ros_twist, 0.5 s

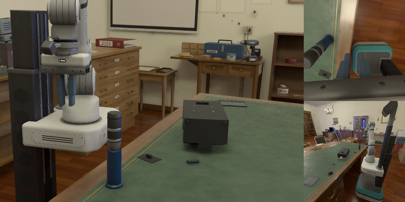R 231 -486 231, 0 1 -100, -100 -9 0, 15. Base. Camera 634 -1346 461, -20 95 -24, 98 21 3

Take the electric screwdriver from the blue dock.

twist: {linear: {x: 0.133, y: 0.056, z: -0.001}, angular: {x: 0.00, y: 0.00, z: 0.29}}
gripper: {position: 0.015}
cmd_vel: {linear: {x: 0.044, y: 0.005}, angular: {z: -0.262}}
